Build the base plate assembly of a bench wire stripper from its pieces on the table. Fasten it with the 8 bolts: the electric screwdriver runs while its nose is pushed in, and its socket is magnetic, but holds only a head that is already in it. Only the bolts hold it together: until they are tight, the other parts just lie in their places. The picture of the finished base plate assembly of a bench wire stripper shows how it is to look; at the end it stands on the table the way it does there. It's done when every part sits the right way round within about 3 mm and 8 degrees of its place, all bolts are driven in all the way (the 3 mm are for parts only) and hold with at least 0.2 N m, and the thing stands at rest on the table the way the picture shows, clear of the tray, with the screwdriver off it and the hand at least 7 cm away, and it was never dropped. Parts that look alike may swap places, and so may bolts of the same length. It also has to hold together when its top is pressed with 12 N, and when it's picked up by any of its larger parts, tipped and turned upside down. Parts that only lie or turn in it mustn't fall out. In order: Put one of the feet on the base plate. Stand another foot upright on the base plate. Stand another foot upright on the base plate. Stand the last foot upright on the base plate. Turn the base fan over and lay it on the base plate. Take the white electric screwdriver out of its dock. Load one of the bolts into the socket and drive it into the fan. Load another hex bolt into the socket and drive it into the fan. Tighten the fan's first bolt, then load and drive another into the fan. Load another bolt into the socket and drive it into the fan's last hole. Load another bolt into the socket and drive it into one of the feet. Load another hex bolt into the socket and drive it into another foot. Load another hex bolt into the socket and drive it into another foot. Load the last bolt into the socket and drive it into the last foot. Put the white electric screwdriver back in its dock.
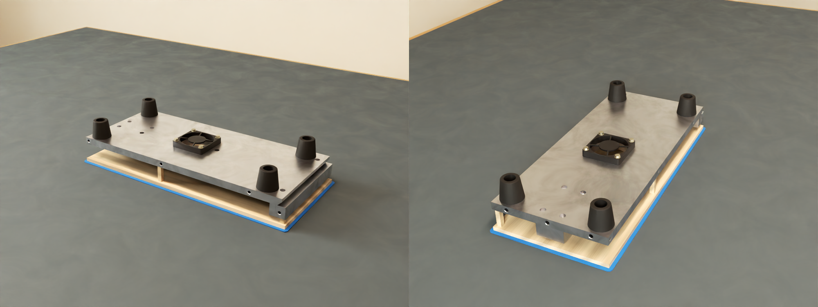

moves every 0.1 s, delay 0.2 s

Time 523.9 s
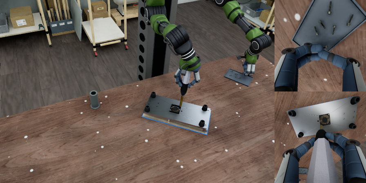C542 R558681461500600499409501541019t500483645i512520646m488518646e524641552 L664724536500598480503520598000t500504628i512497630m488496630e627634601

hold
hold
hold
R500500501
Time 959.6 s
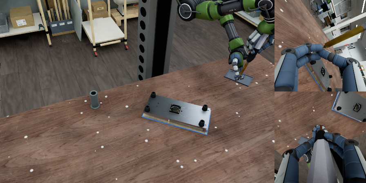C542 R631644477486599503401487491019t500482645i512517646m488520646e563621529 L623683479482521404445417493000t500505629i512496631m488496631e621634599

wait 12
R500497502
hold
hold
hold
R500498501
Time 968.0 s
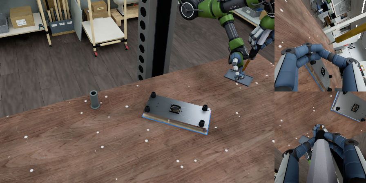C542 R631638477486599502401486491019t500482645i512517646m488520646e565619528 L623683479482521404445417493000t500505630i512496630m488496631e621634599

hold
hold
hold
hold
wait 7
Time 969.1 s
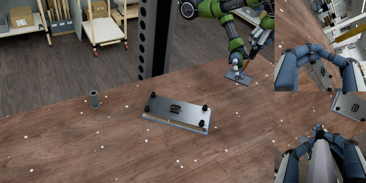C542 R631638477486599502401486491019t500482645i512517646m488520646e565619528 L623683479482521404445417493000t500505630i512496630m488496631e621634599

hold
hold
hold
hold
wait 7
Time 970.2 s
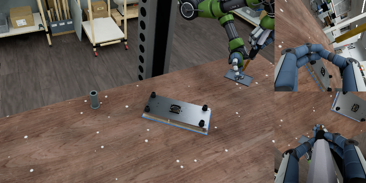C542 R631638477486599502401486491019t500482645i512517646m488520646e565619528 L623683479482521404445417493000t500505630i512496630m488496631e621634599

hold
hold
hold
hold
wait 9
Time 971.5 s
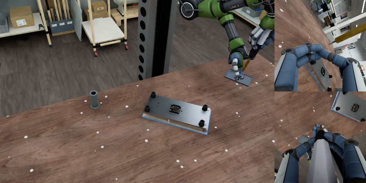C542 R631638477486599502401486491019t500482645i512517646m488520646e565619528 L623683479482521404445417493000t500505630i512496630m488496631e621634599

hold
hold
hold
hold
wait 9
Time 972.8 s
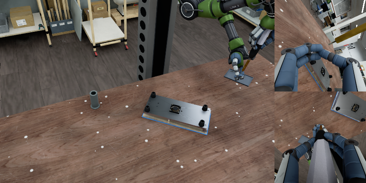C542 R631638477486599502401486491019t500482645i512517646m488520646e565619528 L623683479482521404445417493000t500505630i512496630m488496631e621634599

hold
Lt500503500i500497500m500497500
Lt500507500i500493500m500494500
Lt500508500i500492500m500492500
Lt500506500
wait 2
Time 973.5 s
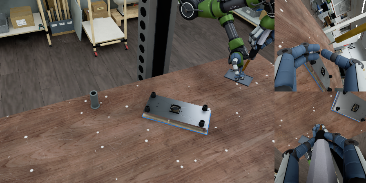C542 R631638477486599502401486491019t500482645i512517646m488520646e565619528 L623683479482521404445417493006t500512630i512489630m488489631e621634599

hold
R496498501500501500500 L500498504
R486498499499504499500 L501496511
R472500497499508499500 L502496518499500497500
R456504495499513499500 L503498523498500491500
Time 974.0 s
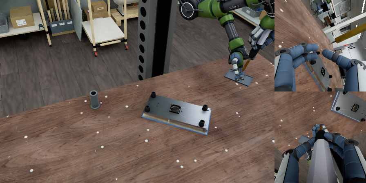C542 R631638477486599503401486491019t500482645i512517646m488520646e564619528 L623683479482521404445417493009t500513630i512488631m488487631e621635601

R446508493499516499500 L503501523495499483500
R439512491498518499500 L504505522492499475500
R438514490498518498500 L505508520490499469500
R438514491498518498500 L505510519488499466500
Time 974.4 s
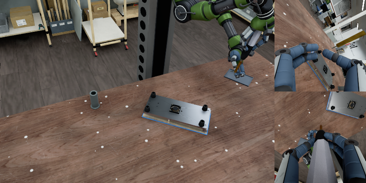C542 R617640475488599503401488506019t500482645i512517646m488520646e554626531 L624683486485520403435424494009t500513630i512488631m488487631e619638610

R439514492498518499500 L505510519487500465500
R438515493498519499500 L505511520487501464500
R437515492498519499500 L505511520487502464500
R437515492499519499500 L505511519486503465500
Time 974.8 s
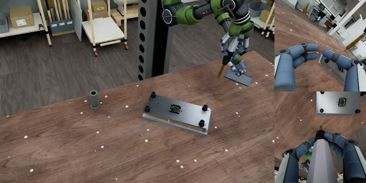C542 R596645471491600503404491527019t500482645i512517646m488520646e542633537 L626686492492511401411455502009t500513630i512488631m488487631e619639613

R438514492499518499500 L505512519486503465500
R439514492498518499500 L506512519485504466500
R439514492498518499500 L506511519485505466500
R438514491498518499500 L507510519485506466500
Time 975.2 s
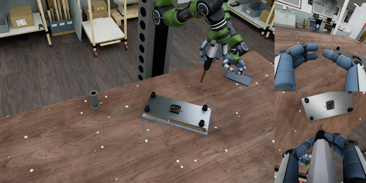C542 R575651467494600503412493547019t500482645i512517646m488520646e531638543 L628690498492499400400496508009t500513630i512488631m488487631e620639614

R438514490498518499500 L507510519485507466500
R438515489498518499500 L507510519485508466500
R438515489498518499500 L507510518485509466500
R437514490498518499500 L507510518485510466500
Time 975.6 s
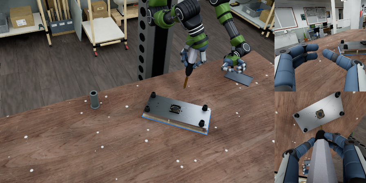C542 R555656463497600502424496565019t500483645i512517646m488520646e524640549 L630694504482487403408536512009t500513630i512488631m488487631e623638613

R437513491498519499500 L508511518485511467500
R436514491498519499500 L508510519485512467500
R439515491498518499500 L508509518486513468500
R445518491498516499500t500528486 L508509518486514468500
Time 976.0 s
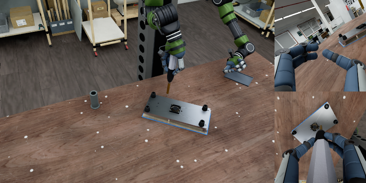C542 R534662459499600501439499580019t500483645i512517646m488520646e520641552 L632698510464481409430571512009t500513630i512488631m488487631e628637610

R457521493499512500500 L508509517486515468500
R473527497499508500500 L508509517487516468500
R488527500 L507510518487517468500
R497520502 L507509518488518469500
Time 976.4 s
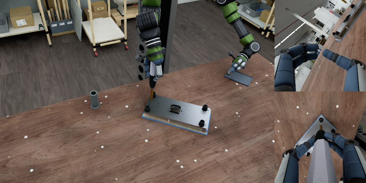C542 R516669455501600500454501589019t500483645i512517646m488520646e517641553 L634701516443484419463593508009t500513630i512488631m488487631e632636610

R500510502 L508508518488518469500
R501504501 L509508517489519469500
R501502501 L508508517489520469500
R501501501 L507508517490521470500
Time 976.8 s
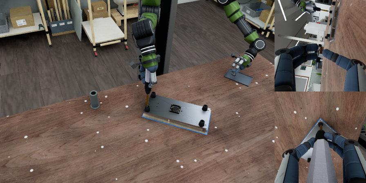C542 R515676455501600499456501590019t500483645i512517646m488520646e517641555 L636705522425499434500600498009t500513630i512488631m488487631e632636611

R501501501 L507508518491521470500
L507508518492522471500
R500499501 L506508518493523471500
L506508517495524471500
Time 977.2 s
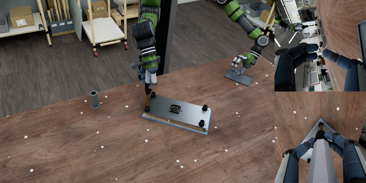C542 R515677455501600499456501590019t500483645i512517646m488520646e517641555 L639708528415522453533593483009t500513630i512488631m488487631e630637614

L506508517496524471500
L506508517496524471500
L505507517497525472500
L505508517498525472500
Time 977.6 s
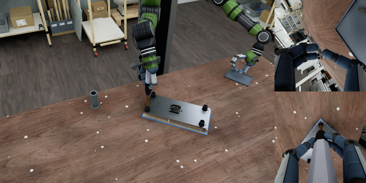C542 R515677455501600499456501590019t500483645i512517646m488520646e517641555 L641712534416549475555577466009t500513630i512488631m488487631e626639616

L504508517500526472500
L504509517501526472500
L503508517503526473500
L503509518504526473500
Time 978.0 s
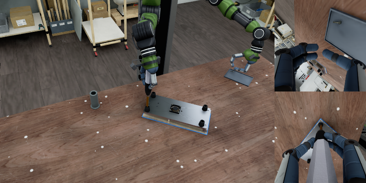C542 R515677455501600499456501590019t500483645i512517646m488520646e517641555 L643715540432574497564556447009t500513630i512488631m488487631e620640620

L503511517504524476500
L502515513503518482500
L502516508502511488500
L501512505501506494500
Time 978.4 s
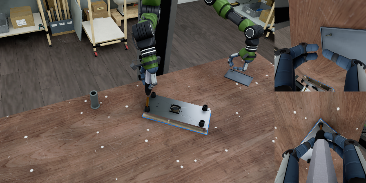C542 R515677455501600499456501590019t500483645i512517646m488520646e517641555 L644719546459590517561540431009t500513630i512488631m488487631e616641623

hold
hold
hold
hold
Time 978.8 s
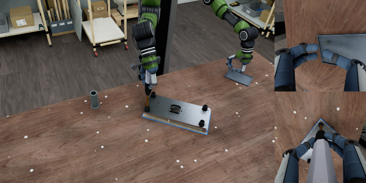C542 R515677455501600499456501590019t500483645i512517646m488520646e517641555 L645723547467592521558537427009t500513630i512488631m488487631e615642623

hold
hold
hold
hold
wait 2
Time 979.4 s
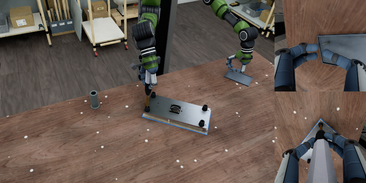C542 R515677455501600499456501590019t500483645i512517646m488520646e517641555 L645723547467592521558537427009t500513630i512488631m488487631e615642623

hold
hold
hold
hold
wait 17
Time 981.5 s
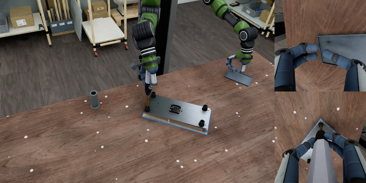C542 R515677455501600499456501590019t500483645i512517646m488520646e517641555 L645723547467592521558537427009t500513630i512488631m488487631e615642623

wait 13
R501498501
R502499501
hold
hold
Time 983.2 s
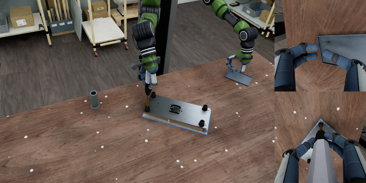C542 R515677455501600499456501590019t500483645i512517646m488520646e517641555 L645723547467592521558537427009t500513630i512488631m488487631e615642623

R501499502
hold
hold
hold
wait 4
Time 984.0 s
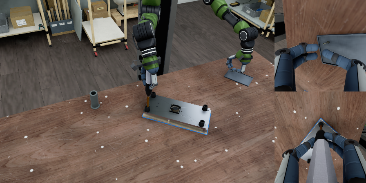C542 R515677455501600499456501590019t500483645i512517646m488520646e518641555 L645723547467592521558537427009t500513630i512488631m488487631e615642623

hold
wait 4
R499498501
hold
hold
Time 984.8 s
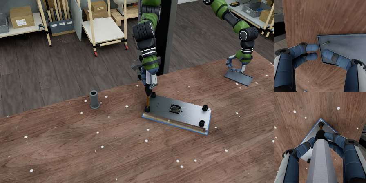C542 R515677455501600499456501590019t500483645i512517646m488520646e518641555 L645723547467592521558537427009t500513630i512488631m488487631e615642623

hold
hold
hold
hold
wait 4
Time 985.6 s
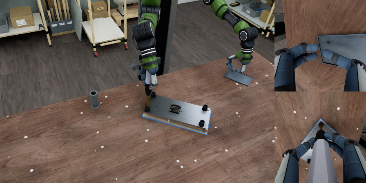C542 R515678455501600499456501590019t500483645i512517646m488520646e518641555 L645723547467592521558537427009t500513630i512488631m488487631e615642623

hold
hold
hold
hold
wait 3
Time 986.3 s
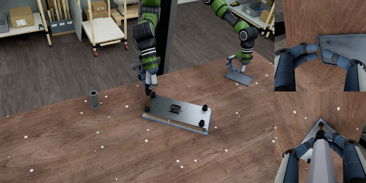C542 R515678455501600499456501590019t500483645i512517646m488520646e518641555 L645723547467592521558537427009t500513630i512488631m488487631e615642623

R501500501
R501501501
R501502501
R500502502
R500502502
R499502503
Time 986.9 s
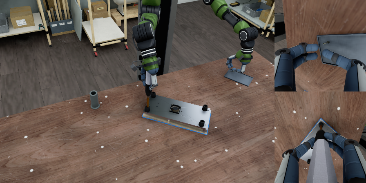C542 R515679455501600499456501590019t500483645i512517646m488520646e518641555 L645723547467592521558537427009t500513630i512488631m488487631e615642623

R499503502
R500504502
R500503502
hold
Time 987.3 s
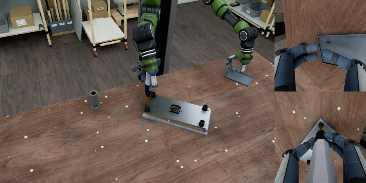C542 R515680455501600499456501590019t500483645i512517646m488520646e518642556 L645723547467592521558537427009t500513630i512488631m488487631e615642623

hold
hold
hold
hold
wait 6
